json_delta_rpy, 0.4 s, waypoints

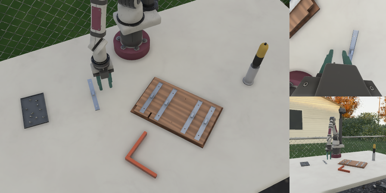R 196 -202 44, 1 0 -100, -11 -99 0, 30. Camera 942 -368 1071, -51 23 -83, 42 91 0

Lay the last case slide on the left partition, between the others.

{"arm": {"position": {"x": -3.3, "y": -2.6, "z": -3.5}, "rotation": {"roll": -0.3, "pitch": 0.7, "yaw": -1.0}}}
